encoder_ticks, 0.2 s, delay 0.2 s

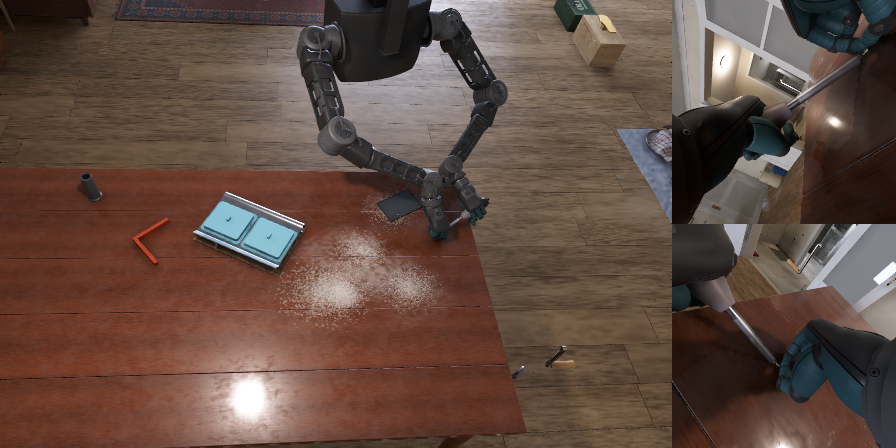R joints 70 10 -104 72 35 -56 82, 600 32 -5, 1 0 -100, 100 8 1, 0, tips 17 41 106, 20 50 107, 7 45 63, -10 43 56. L joints 37 37 -73 93 -30 -63 69, 612 199 22, 53 40 -75, -85 23 -48, 0, tips 36 -62 103, 20 -35 72, 5 -33 71, -9 -30 65. Torso joints 417. Base. Camera 1377 -787 1419, -53 28 -80, 37 93 8
2839,2164,865,2863,2443,1411,2986,0,17,41,106,20,50,107,7,45,63,-10,43,56,2463,2471,1215,3111,1707,1327,2835,0,36,-62,103,20,-35,72,5,-33,71,-9,-30,65,417,0,0,2048

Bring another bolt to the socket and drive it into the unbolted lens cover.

2838,2164,864,2862,2443,1411,2986,0,21,61,91,24,32,92,7,45,63,-10,43,56,2464,2462,1212,3106,1703,1318,2825,0,34,-64,102,21,-44,57,5,-44,61,-10,-40,51,417,0,0,2048
